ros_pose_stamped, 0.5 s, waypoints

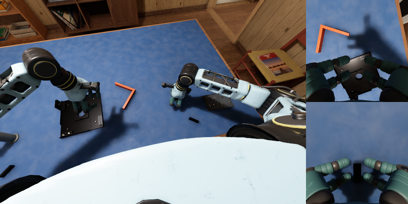R 392 -198 765, 4 11 -99, 92 -39 0, 26, tips 19 -21 109, 19 21 109, -19 21 109, -19 -21 109. L 383 175 910, -7 -20 -98, -94 33 0, 26, tips 19 21 109, 19 -21 109, -19 -21 109, -19 21 109. Base. Camera 114 -14 1360, 43 -10 -90, -22 -97 0
right_pose: {position: {x: 0.3920, y: -0.1979, z: 0.7645}, orientation: {x: -0.831, y: -0.553, z: -0.048, w: 0.033}}
right_gripper: {position: 0.0255}
right_thumb: {thumb_x: 0.0186, thumb_y: -0.0210, thumb_z: 0.1088}
right_index: {index_x: 0.0186, index_y: 0.0207, index_z: 0.1092}
right_middle: {middle_x: -0.0186, middle_y: 0.0211, middle_z: 0.1092}
right_ring: {ring_x: -0.0186, ring_y: -0.0205, ring_z: 0.1089}
left_pose: {position: {x: 0.3829, y: 0.1753, z: 0.9098}, orientation: {x: 0.575, y: -0.811, z: 0.060, w: 0.086}}
left_gripper: {position: 0.0258}
left_thumb: {thumb_x: 0.0186, thumb_y: 0.0211, thumb_z: 0.1091}
left_index: {index_x: 0.0186, index_y: -0.0209, index_z: 0.1091}
left_middle: {middle_x: -0.0186, middle_y: -0.0210, middle_z: 0.1094}
left_ring: {ring_x: -0.0186, ring_y: 0.0211, ring_z: 0.1091}
base: {forward: 0.0000, left: 0.0000, turn_left: 0.000}

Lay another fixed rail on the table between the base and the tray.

right_pose: {position: {x: 0.3918, y: -0.1980, z: 0.7598}, orientation: {x: -0.831, y: -0.552, z: -0.049, w: 0.032}}
right_gripper: {position: 0.0196}
right_thumb: {thumb_x: 0.0186, thumb_y: -0.0160, thumb_z: 0.1088}
right_index: {index_x: 0.0186, index_y: 0.0157, index_z: 0.1091}
right_middle: {middle_x: -0.0186, middle_y: 0.0161, middle_z: 0.1092}
right_ring: {ring_x: -0.0186, ring_y: -0.0155, ring_z: 0.1089}
left_pose: {position: {x: 0.3829, y: 0.1752, z: 0.9097}, orientation: {x: 0.575, y: -0.811, z: 0.060, w: 0.086}}
left_gripper: {position: 0.0254}
left_thumb: {thumb_x: 0.0186, thumb_y: 0.0211, thumb_z: 0.1090}
left_index: {index_x: 0.0186, index_y: -0.0210, index_z: 0.1090}
left_middle: {middle_x: -0.0186, middle_y: -0.0211, middle_z: 0.1093}
left_ring: {ring_x: -0.0186, ring_y: 0.0207, ring_z: 0.1089}
base: {forward: 0.0000, left: 0.0001, turn_left: 0.000}
